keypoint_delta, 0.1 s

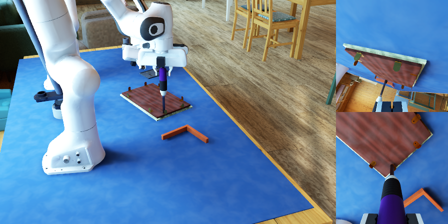R -31 552 1329, 0 100 -1, 99 0 -15, 32. L -146 663 1679, 13 68 -72, 85 30 44, 2. Camera 758, -1 49 87, 100 2 0

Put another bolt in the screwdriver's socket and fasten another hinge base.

R499504499532501496470501506 L500500500496499498504501502
